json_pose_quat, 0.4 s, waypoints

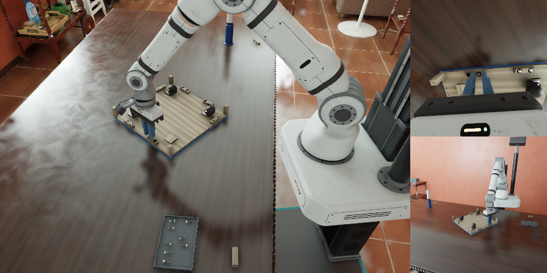R 590 -171 45, 0 0 -100, 67 -74 0, 15. Base. Camera 486 645 776, -7 -73 -68, -99 10 0
{"arm": {"position": [0.590, -0.171, 0.045], "rotation": [0.001, -0.933, -0.361, -0.002], "gripper": 0.015}, "base": [0.000, 0.000, 0.000]}

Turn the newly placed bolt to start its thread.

{"arm": {"position": [0.590, -0.172, 0.042], "gripper": 0.007}}
